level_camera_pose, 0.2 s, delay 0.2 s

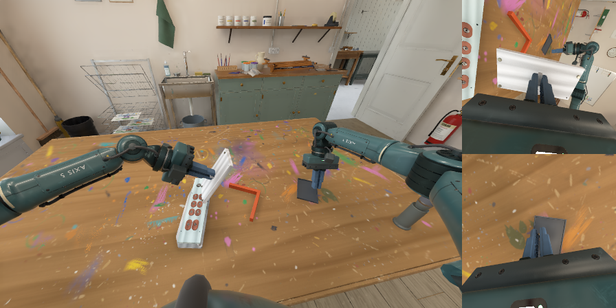R 329 469 429, 0 93 -37, -100 0 0, 6. L -63 336 352, 83 53 15, 52 -85 10, 6. Base. Camera 1287, 0 60 80, 100 0 0
R582617357500593463400500500006 L484584338583553515552415510006 B500500500

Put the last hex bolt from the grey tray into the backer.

R568601354481592465404489524000 L484584338583553515552415510000
